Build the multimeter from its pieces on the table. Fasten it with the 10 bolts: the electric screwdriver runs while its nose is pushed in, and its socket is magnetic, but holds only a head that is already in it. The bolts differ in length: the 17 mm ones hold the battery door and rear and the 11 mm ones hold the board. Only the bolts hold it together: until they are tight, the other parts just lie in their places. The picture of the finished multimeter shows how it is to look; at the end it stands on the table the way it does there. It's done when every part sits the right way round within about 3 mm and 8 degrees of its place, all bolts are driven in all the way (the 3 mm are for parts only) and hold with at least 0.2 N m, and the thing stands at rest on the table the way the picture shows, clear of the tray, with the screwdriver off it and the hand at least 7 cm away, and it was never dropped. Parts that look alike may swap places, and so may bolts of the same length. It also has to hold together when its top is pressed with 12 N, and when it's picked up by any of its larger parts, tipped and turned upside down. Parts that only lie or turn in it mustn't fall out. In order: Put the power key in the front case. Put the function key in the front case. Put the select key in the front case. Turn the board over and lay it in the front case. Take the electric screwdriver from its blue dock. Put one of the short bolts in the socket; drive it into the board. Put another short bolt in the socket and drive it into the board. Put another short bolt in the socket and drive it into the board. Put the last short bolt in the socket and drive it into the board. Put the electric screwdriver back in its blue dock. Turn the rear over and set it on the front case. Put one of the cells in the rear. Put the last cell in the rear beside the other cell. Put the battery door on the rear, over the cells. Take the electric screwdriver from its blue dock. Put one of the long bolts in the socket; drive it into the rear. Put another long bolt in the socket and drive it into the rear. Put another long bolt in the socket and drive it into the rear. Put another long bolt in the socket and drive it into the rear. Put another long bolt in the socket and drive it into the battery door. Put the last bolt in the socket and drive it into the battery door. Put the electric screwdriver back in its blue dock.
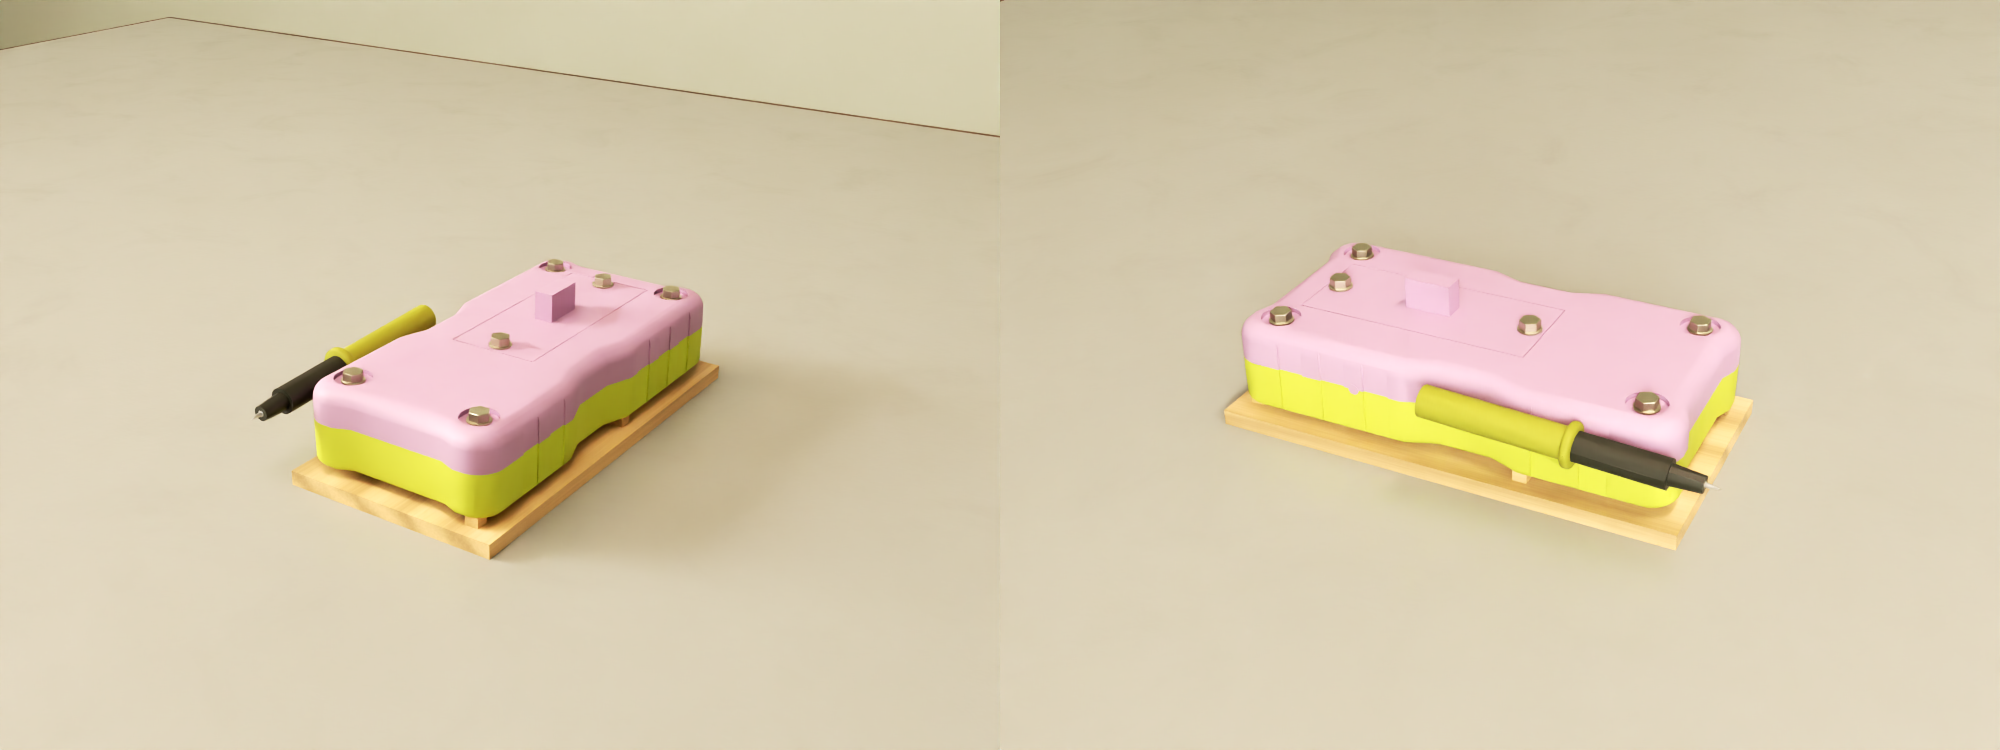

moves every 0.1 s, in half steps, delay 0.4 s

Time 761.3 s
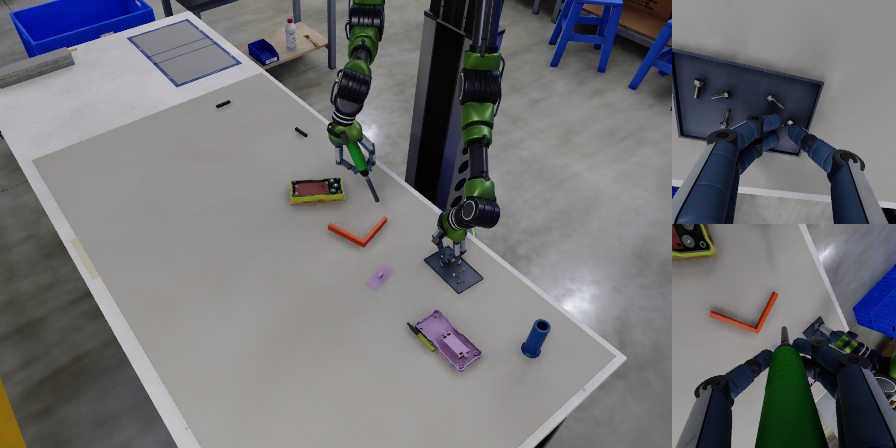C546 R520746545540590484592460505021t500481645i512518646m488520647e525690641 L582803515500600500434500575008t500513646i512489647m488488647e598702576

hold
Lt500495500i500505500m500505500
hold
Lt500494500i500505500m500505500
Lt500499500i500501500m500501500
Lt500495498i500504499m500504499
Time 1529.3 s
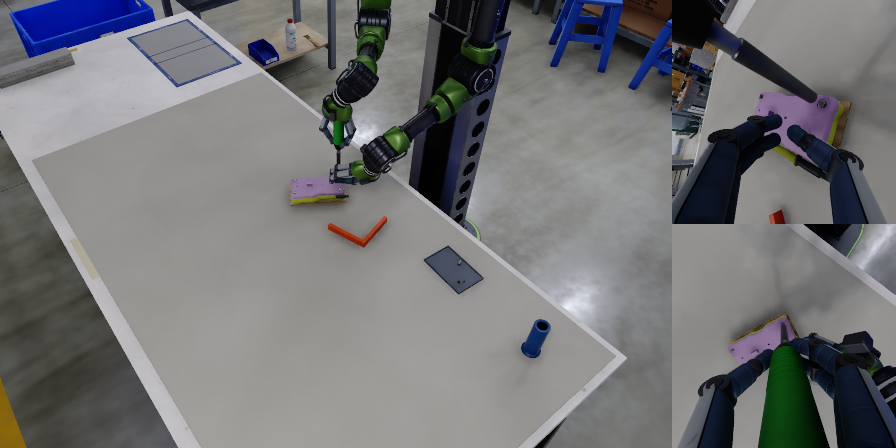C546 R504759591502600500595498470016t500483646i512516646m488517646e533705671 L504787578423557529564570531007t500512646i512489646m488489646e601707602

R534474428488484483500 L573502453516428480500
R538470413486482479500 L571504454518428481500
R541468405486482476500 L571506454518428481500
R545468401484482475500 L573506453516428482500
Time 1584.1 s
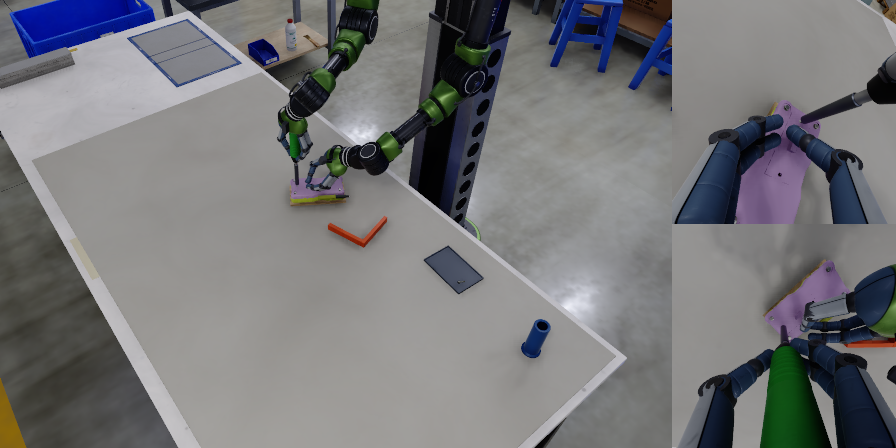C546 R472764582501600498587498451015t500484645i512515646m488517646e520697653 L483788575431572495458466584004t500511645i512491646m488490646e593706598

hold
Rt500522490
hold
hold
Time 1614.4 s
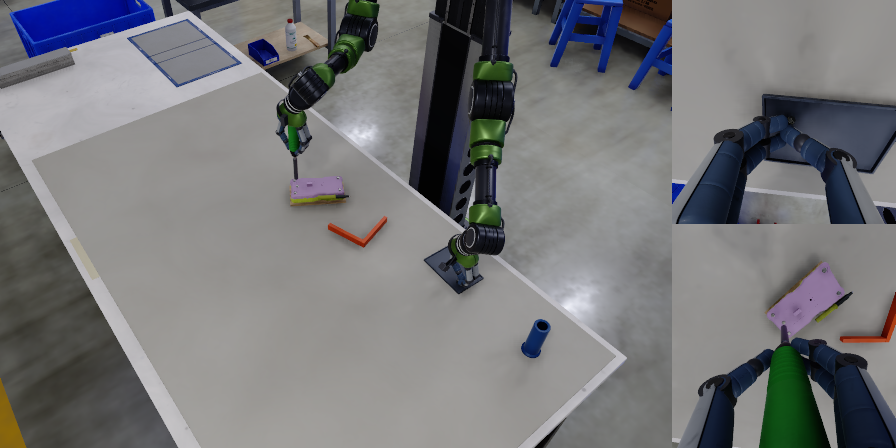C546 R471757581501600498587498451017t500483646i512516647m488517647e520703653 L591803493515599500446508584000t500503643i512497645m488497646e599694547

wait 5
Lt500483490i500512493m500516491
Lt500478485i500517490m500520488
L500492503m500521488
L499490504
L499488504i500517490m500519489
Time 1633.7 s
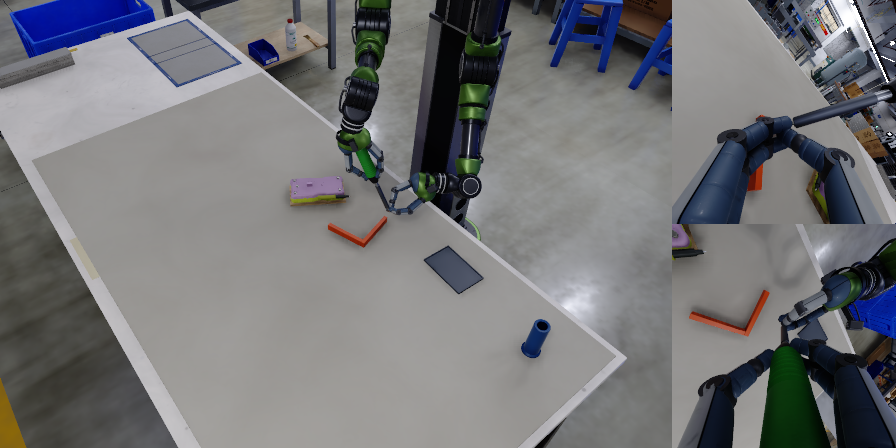C546 R527751544543589483590460516016t500483645i512515646m488517646e530693642 L543781540418531453445434551000t500501642i512500643m488501644e604707610

R499498504489478504500
R498498503505516497500
R497496500520546490500t500521490
R499496502527560488500
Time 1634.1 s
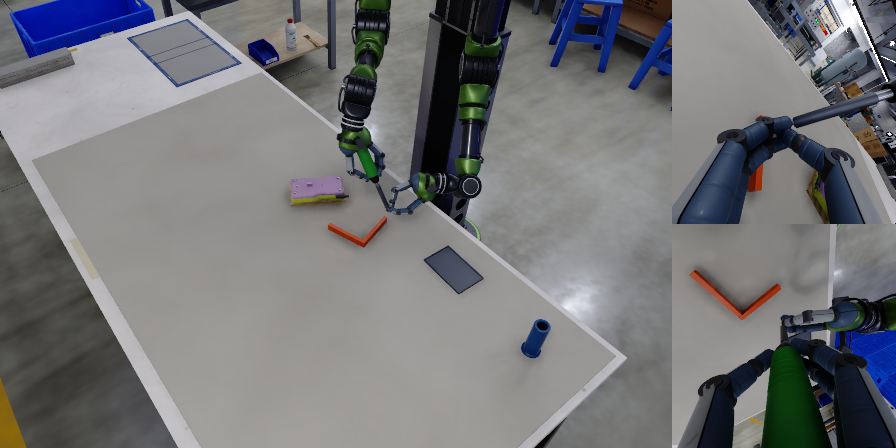C546 R527751544542589484580472553016t500483645i512515646m488517646e530696647 L543781540418531453445434551000t500501642i512500643m488501644e604707610

R499496502527560488500
R500496503526560490500t500522490
R500498503519544492500
R502498504
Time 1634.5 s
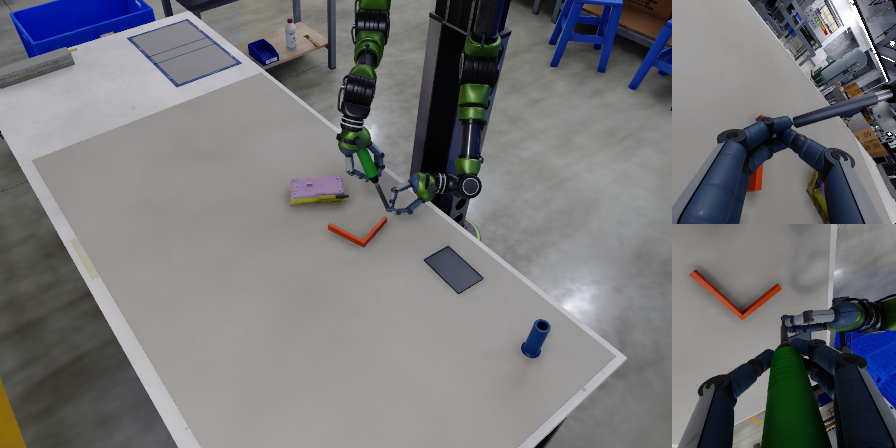C546 R527751544543589483587465536016t500483645i512515646m488517646e530695645 L543781540418531453445434551000t500501642i512500644m488501644e604707610

R502500504504508498500
hold
hold
hold
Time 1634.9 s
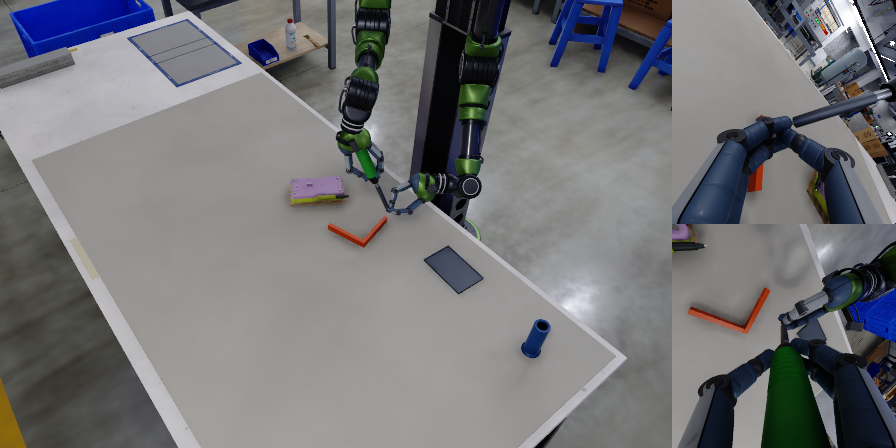C546 R527751544543589482590458506015t500483645i512515646m488517646e530692640 L543781540418531453445434551000t500501642i512499644m488501644e604707610

hold
R500498503
hold
hold
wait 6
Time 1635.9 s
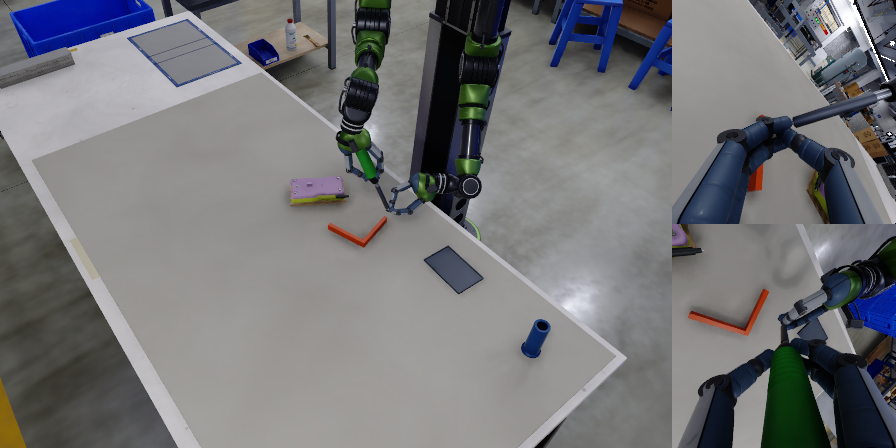C546 R527751544543589482590457505015t500483645i512515646m488517646e530692640 L543781540418531453445434551000t500501642i512499644m488501644e604707610

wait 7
Lt500483489i500513493m500515492
Lt500488494i500509496m500510495
Lt500493497i500505498m500507497
Lt500495498i500503499m500505497
Lt500496499m500505498
L499498502t500497499i500502500m500504498
L499500502t500498499i500501500m500504498
L497504500t500499500m500503499
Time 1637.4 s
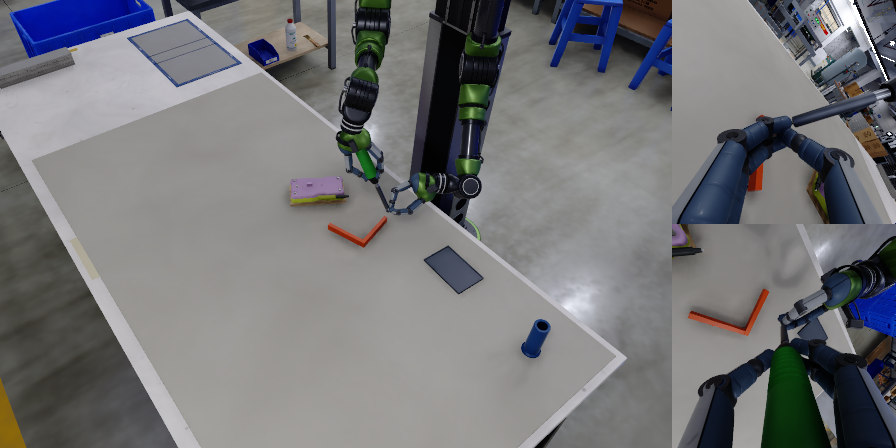C546 R527751544543589482590458505015t500483645i512515646m488517646e530692640 L543781540418531453445434551000t500501643i512499644m488498646e604707610

L500508500
R500496503500500500500 L504512498t500499500i500501500
L508514499t500499500i500499500m500502499
L508514499
L506512502t500499500
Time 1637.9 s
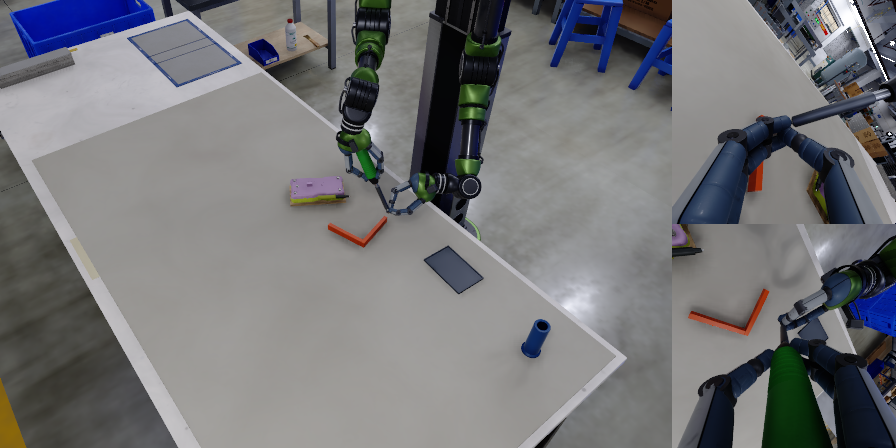C546 R527752544542589482591458505016t500483645i512515646m488517646e530692640 L543782540418531453446434551000t500502643i512499645m488498646e604707609

hold
L502502501i500500501m500502499
Lt500501500
Lm500501499
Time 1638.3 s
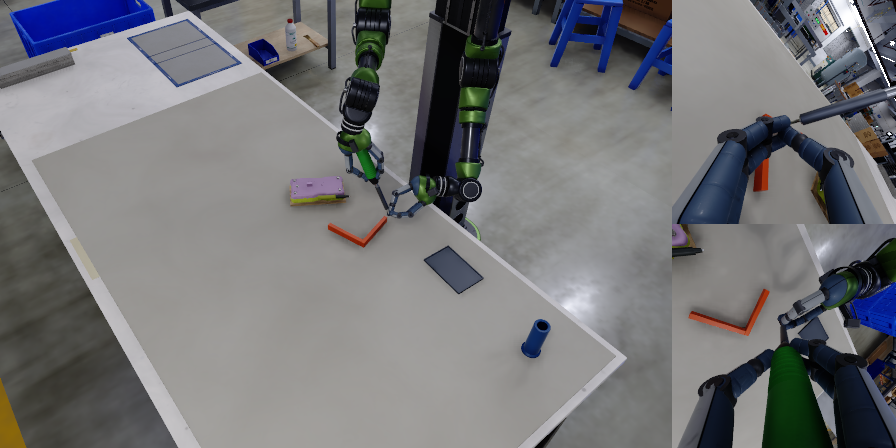C546 R527752544542589482591458505016t500483645i512515646m488517646e530692640 L544784539418531453446433551000t500502644i512498645m488497646e604708605

hold
Lt500499500
Lm500502499
hold
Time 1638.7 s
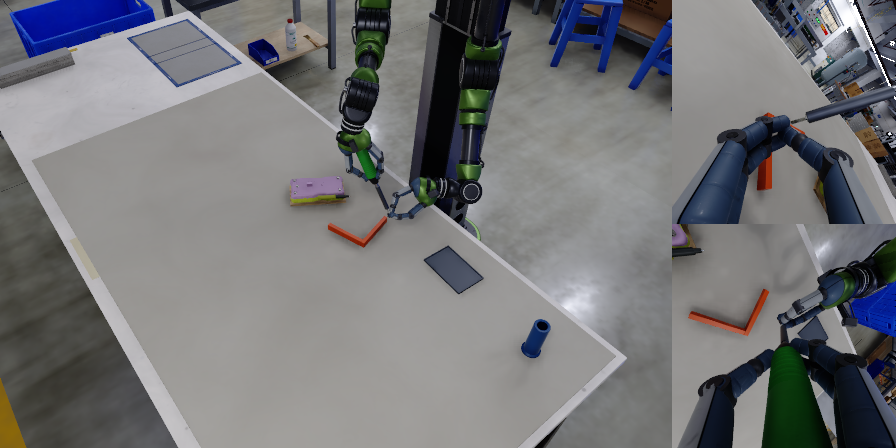C546 R527752544543589482590458505016t500483645i512515646m488517646e530692640 L544785539418531453446434551000t500502644i512498646m488497646e604708604

Lt500501500m500501499
Lm500501500
hold
Lt500499500m500502499
hold
hold
Lt500500501
hold
Lt500501500i500499500m500501500
Lt500501500
Lm500501500
Lt500499500i500501500
Lm500501499
Rm500478490 Lt500500501i500501500
Lt500501500i500499500
hold
Lt500501500
Lt500499500i500501500m500502499
hold
hold
Lt500501500i500500501m500501500
Li500499500
hold
hold
Lt500499500i500501500m500502499
hold
hold
Lt500501500i500499500m500501499
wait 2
Lt500499500i500501500m500502500
Li500502499m500502499
Li500501500
Lt500500501m500501499
Lt500500501
R500496503 Lt500501500i500499500m500501500
R498492503 Lt500502500m500501500
R494488508
R485484516500500503500 L498500503t500499500i500501500m500501499
R472486529502498507500 L493502509497502498500t500499500
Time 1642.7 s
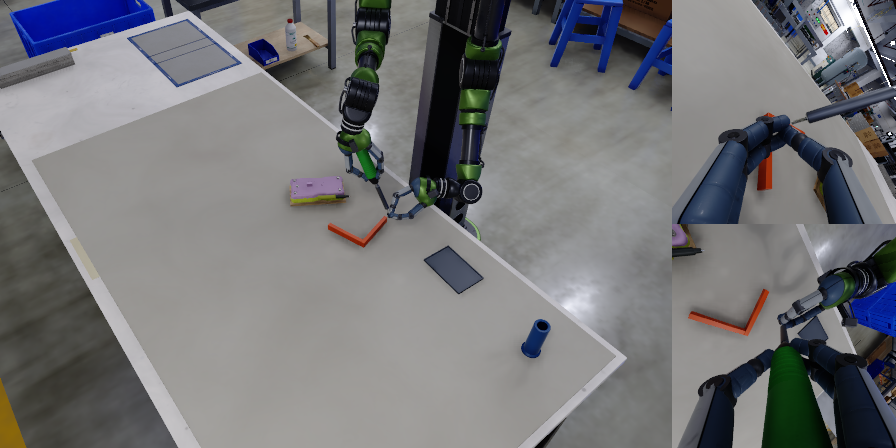C546 R527752544543589482590458505015t500483645i512515646m488517646e530692640 L544785539418531453446434551000t500503645i512498646m488496647e604708604

R455490548506496515500 L478502521492508494500t500502500i500498500m500499499
R439500569508494522500 L464500540485514486500t500506501i500495500m500496500
R429510587510494526500 L446496559479522478500t500508501i500493500m500494500
R425518596511494529500 L435494576474526475500
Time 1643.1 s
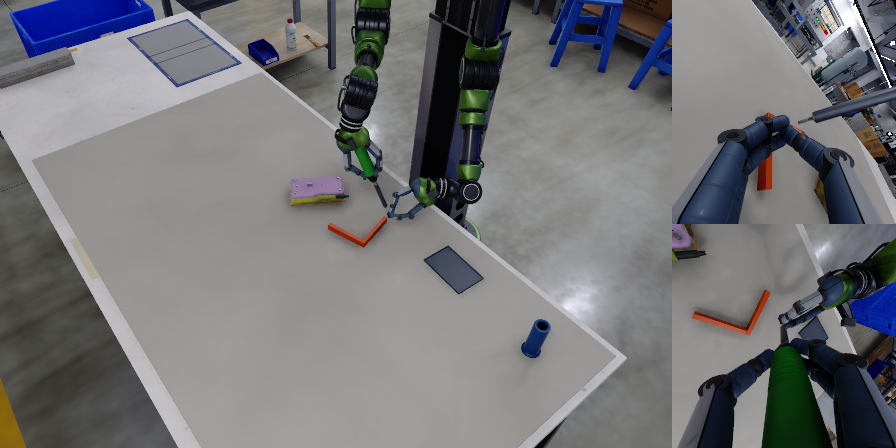C546 R524750545541589483591459505015t500483645i512515646m488517646e529693642 L544785539418531453445434551000t500503645i512497646m488496646e604708604

R424518603511492529500 L428496586471530472500
R421516604511492531500 L424500588469530471500
R418514601511492531500 L421502588468532470500
R420514592511494529500 L418502588469532471500
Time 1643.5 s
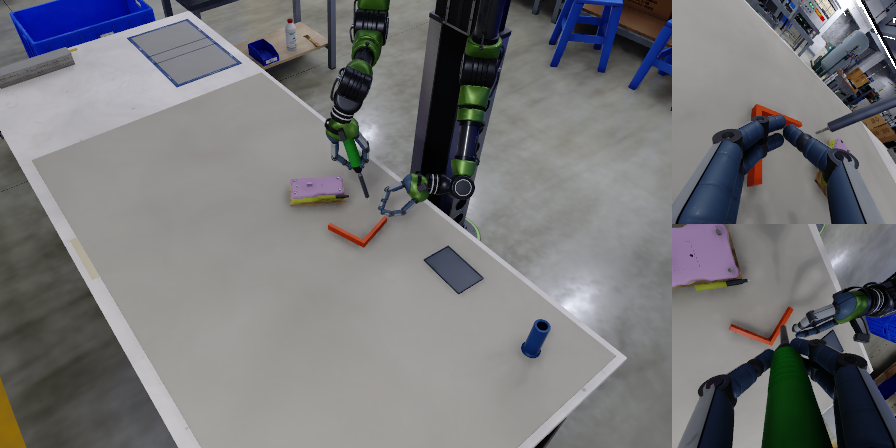C546 R513751559529595489596472507015t500483645i512515646m488517646e529698651 L535785548416536458445446564001t500510645i512492646m488492646e606707611

R431522578509494525500 L415502586471532469500
R449528559508496519500 L415500583471530469500
R469530537506496512500 L417498580471530469500
R486524517502498507500 L426496574474528475500
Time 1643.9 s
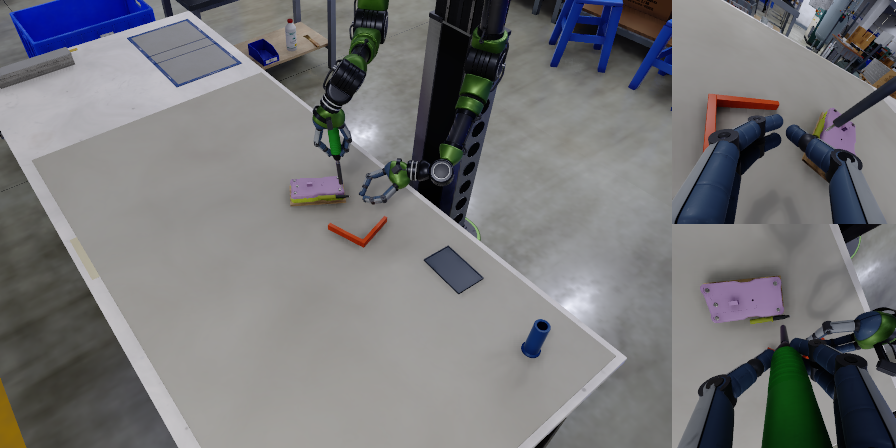C546 R498754576511599496599489510015t500483645i512515646m488517646e529703663 L522786563417544466451469581004t500511645i512490646m488490646e613706617

L443496560479522481500
L462498542487516487500
L481498524
L493498509
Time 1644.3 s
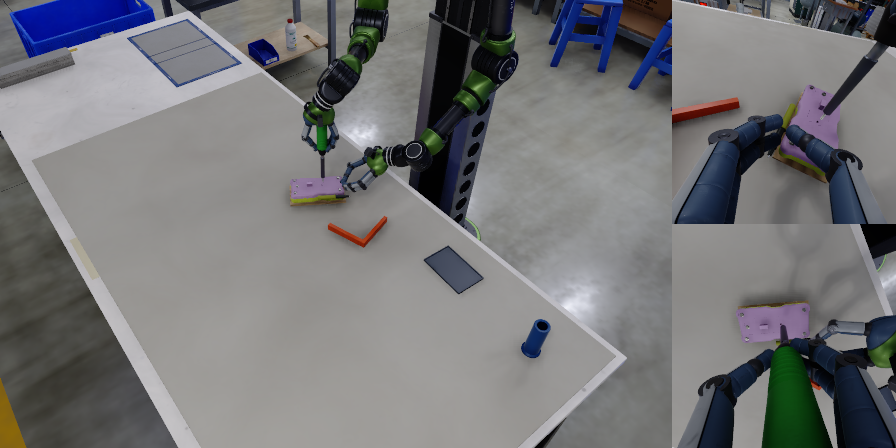C546 R491760584503600500599497512015t500483645i512515646m488517646e530705669 L508786577420553472462493592004t500511645i512490646m488490646e617706613

hold
hold
hold
hold
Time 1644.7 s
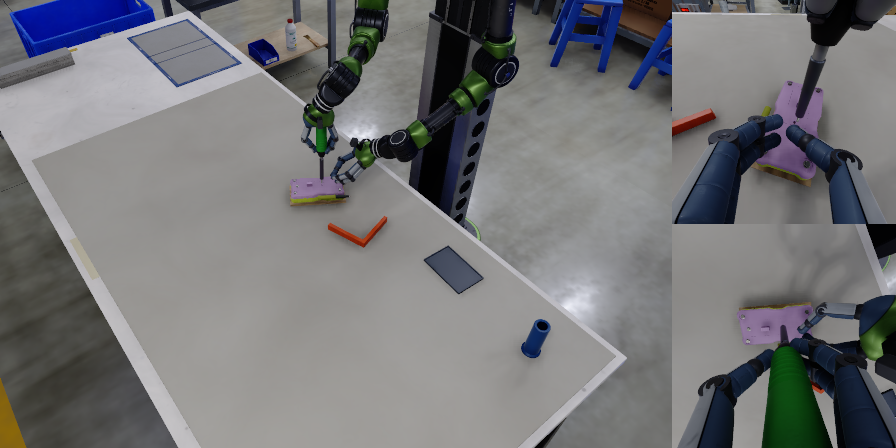C546 R491760584502600500599498512015t500483645i512515646m488517646e530705669 L503786582421556474468500595004t500511645i512490646m488490646e617706610

hold
hold
hold
Rt500521490
hold
hold
hold
Rt500522490
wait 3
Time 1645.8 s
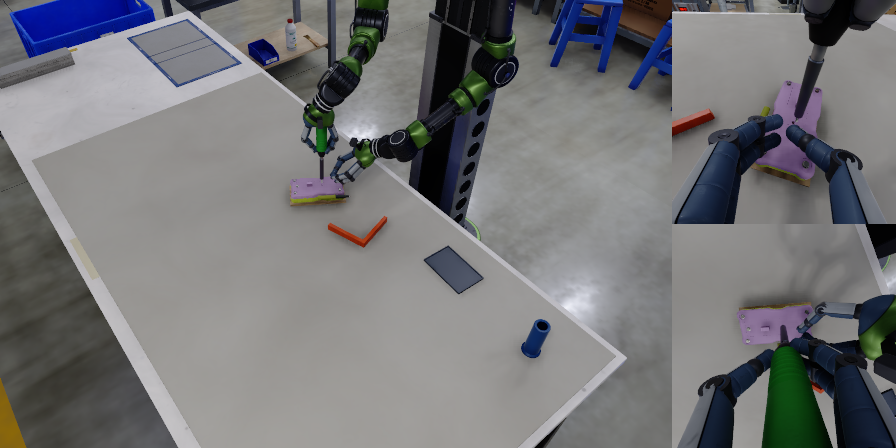C546 R491760584502600500599498512016t500483645i512515646m488517646e530705669 L502786582421556474469500595004t500511645i512490646m488490646e616706610

hold
hold
hold
hold
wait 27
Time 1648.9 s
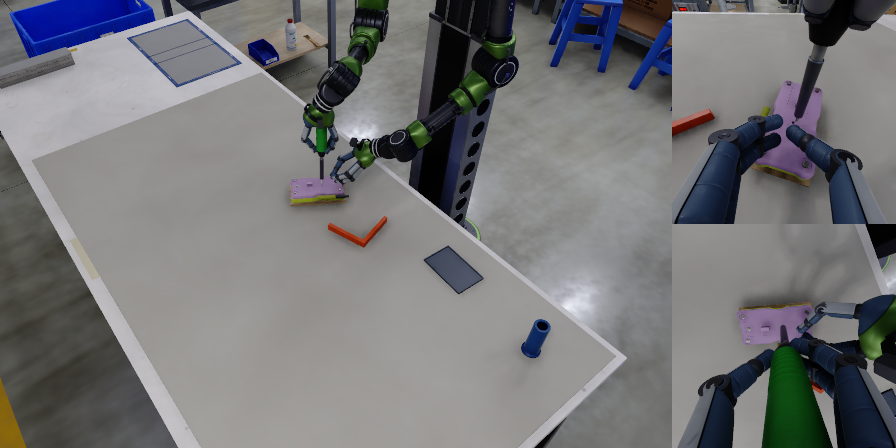C546 R491760584502600500599498512015t500483645i512515646m488517646e530705669 L502786582421556474469500595004t500511645i512490646m488490646e616706610

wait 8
Rt500521490
hold
hold
Rt500522490
R500498500m500477489
R501500496
R501504493
R502504494
R501504498
hold
R502498501
hold
hold
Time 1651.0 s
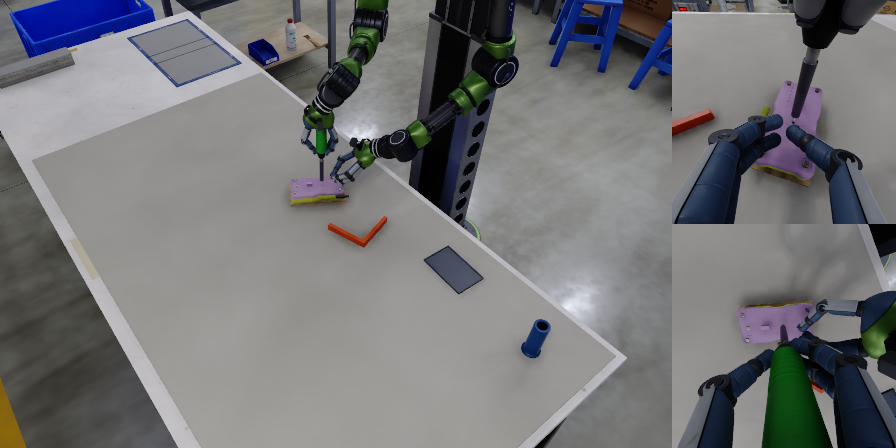C546 R491761583502600500599498512015t500483645i512515646m488517646e530704668 L502786582421556474469500595004t500511645i512490646m488490646e616706610

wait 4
R500498503
hold
Rt500521490
R500498503
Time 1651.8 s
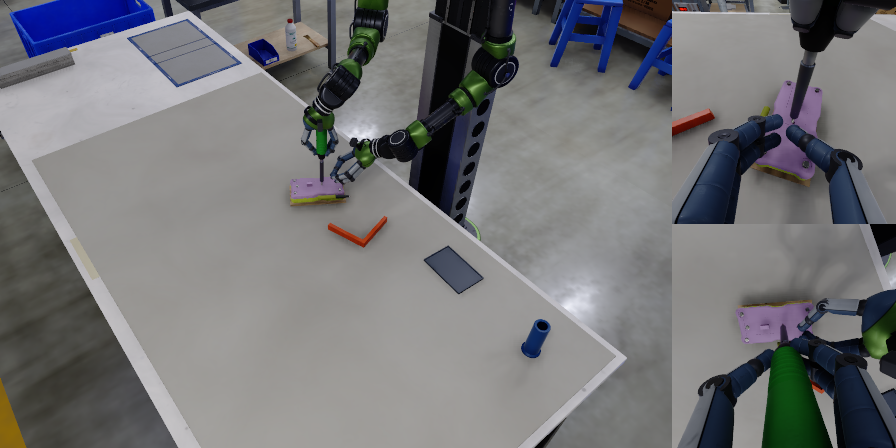C546 R491762583502600500599498512015t500483645i512515646m488517646e530704668 L503786582421556474469500595004t500511645i512490646m488490646e616706610

hold
R500500500t500522490
hold
R503500500
hold
R504498501
R503498502
hold
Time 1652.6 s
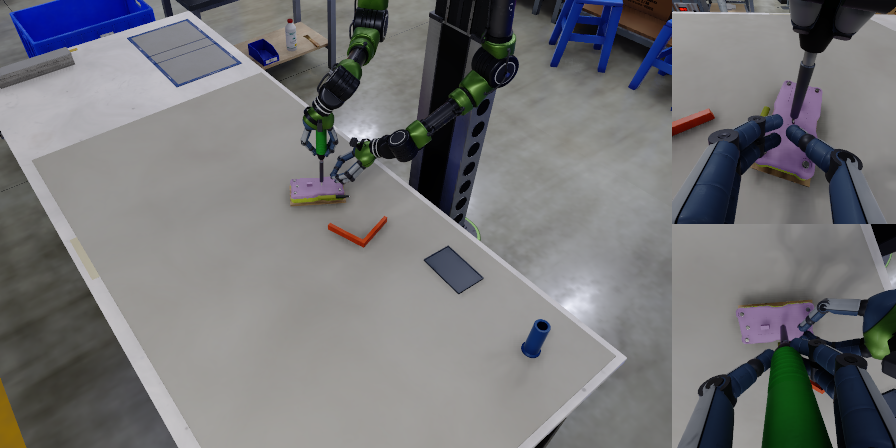C546 R491762582502600500599498512015t500483645i512515646m488517646e530704668 L503786582421556474469500595004t500511645i512490646m488490646e616706610

R502498504
hold
R501500506
hold
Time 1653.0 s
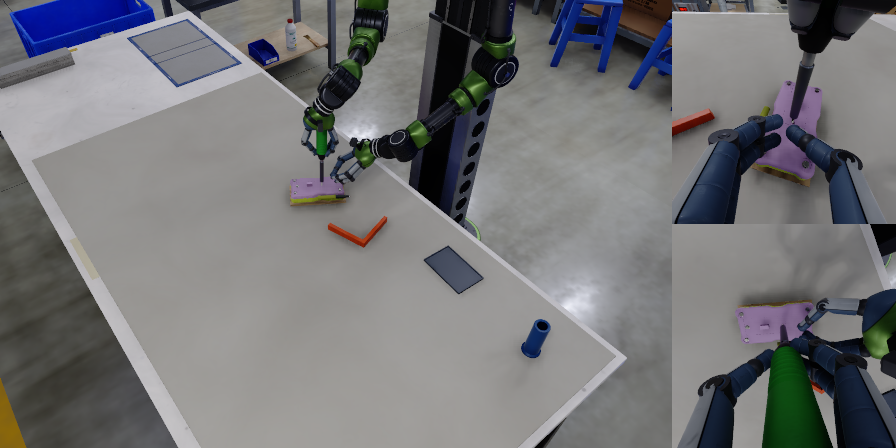C546 R491762582502600500599498512015t500483645i512515646m488517646e530704668 L502786582421556474469500595004t500511645i512490646m488490646e616706610

R499498504
R499498502
hold
R498500499
hold
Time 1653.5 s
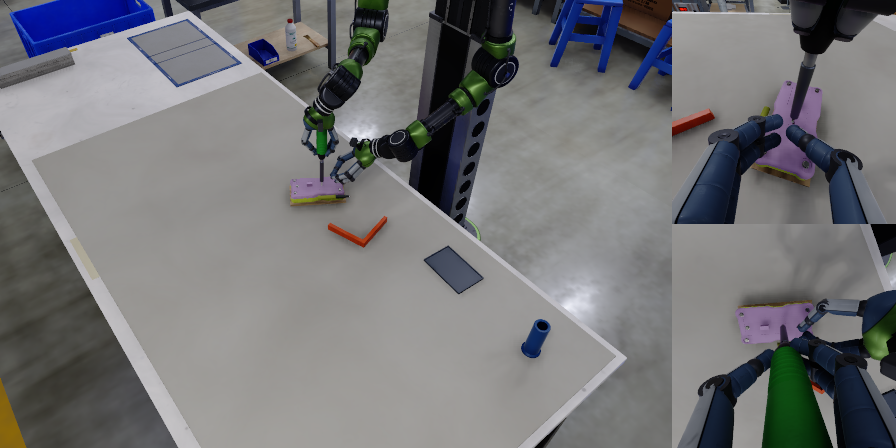C546 R491762583502600500599498512015t500483645i512515646m488517646e530704668 L503786582421556474469500595004t500511645i512490646m488490646e616706610

R502498501
hold
hold
R502498501
